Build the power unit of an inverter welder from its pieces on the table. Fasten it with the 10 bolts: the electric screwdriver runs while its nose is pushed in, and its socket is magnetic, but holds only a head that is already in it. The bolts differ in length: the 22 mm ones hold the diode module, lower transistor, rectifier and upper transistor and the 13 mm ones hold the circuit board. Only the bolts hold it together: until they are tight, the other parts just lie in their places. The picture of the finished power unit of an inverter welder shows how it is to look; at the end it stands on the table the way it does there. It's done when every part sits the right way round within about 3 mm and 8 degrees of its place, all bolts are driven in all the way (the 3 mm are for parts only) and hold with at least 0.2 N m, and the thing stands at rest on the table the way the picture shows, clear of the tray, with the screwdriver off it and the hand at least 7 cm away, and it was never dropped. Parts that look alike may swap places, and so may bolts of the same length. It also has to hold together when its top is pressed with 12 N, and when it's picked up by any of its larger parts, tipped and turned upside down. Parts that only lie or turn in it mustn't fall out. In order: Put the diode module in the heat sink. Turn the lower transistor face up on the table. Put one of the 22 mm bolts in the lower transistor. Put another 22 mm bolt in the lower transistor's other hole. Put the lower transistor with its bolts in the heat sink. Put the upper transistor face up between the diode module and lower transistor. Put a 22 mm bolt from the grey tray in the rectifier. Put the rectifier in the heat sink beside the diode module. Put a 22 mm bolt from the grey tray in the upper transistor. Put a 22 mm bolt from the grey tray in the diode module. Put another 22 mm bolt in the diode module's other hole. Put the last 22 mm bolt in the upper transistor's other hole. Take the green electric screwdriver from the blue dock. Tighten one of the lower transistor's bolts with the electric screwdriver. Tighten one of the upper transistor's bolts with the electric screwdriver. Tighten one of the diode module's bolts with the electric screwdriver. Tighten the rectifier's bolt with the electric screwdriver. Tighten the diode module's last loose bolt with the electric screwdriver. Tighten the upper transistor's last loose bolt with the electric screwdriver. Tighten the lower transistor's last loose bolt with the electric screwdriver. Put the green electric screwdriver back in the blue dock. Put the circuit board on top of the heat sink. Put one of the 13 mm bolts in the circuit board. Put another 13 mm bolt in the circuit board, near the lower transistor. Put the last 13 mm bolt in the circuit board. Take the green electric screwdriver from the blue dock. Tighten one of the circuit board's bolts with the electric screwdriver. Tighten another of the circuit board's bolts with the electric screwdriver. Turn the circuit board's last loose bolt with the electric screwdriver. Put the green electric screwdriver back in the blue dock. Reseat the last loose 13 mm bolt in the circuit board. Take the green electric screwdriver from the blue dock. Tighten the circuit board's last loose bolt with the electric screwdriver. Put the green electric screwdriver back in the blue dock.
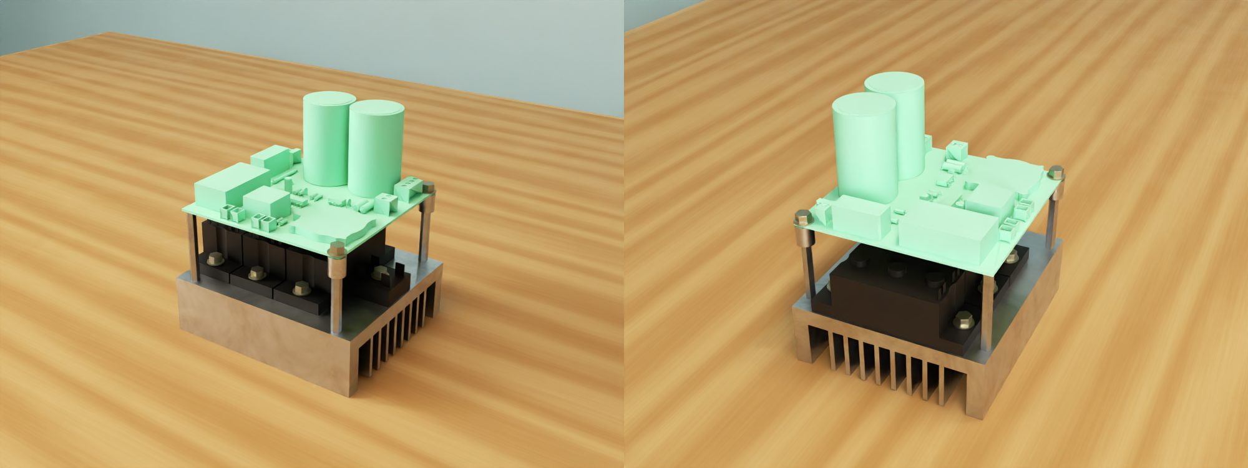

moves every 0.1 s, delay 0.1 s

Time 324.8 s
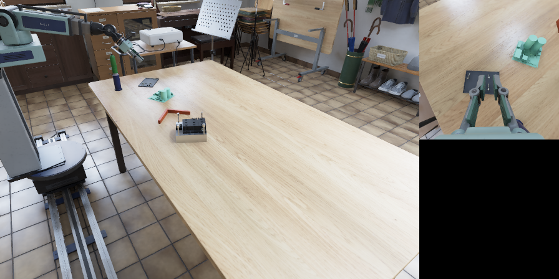C533 R396628666568573498496501400015e333581664

R498558502
R499555501
R500545501
R500534501
R500520501
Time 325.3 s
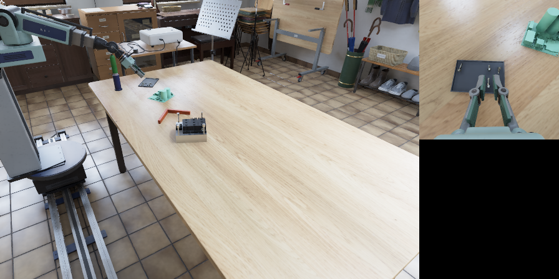C533 R395652666568573498496501400015e333600665

hold
hold
hold
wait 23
R500501501500501500500
R500503502
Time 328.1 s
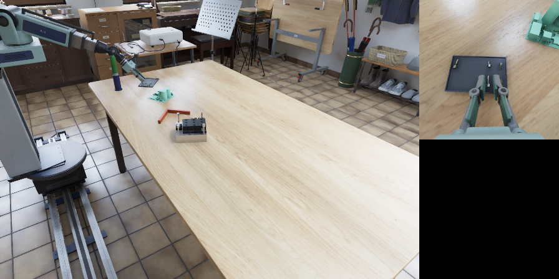C533 R395657667568574498496501400015e334605665

R500505502
R501506501
R501506500
R500506500
R500506500
